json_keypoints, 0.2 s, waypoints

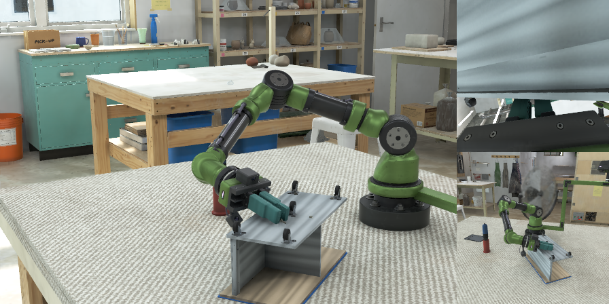R 443 160 141, -21 95 -22, -98 -21 0, 12. Camera 1087 1149 540, -46 -85 -23, -88 48 -2
{"arm": {"points": [468.2, 46.2, 167.9, 458.9, 163.9, 141.0, 427.5, 157.1, 141.1]}}

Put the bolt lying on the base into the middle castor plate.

{"arm": {"points": [468.1, 46.4, 169.4, 453.0, 162.7, 141.9, 433.3, 158.4, 141.9]}}
